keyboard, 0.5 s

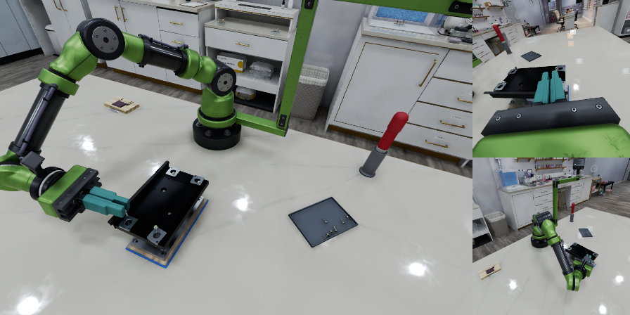R -201 381 268, 97 16 -21, -21 -1 -98, 6. Camera 500, 4 67 74, 100 -6 0

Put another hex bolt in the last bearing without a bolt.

> d1 f4 s1 x6
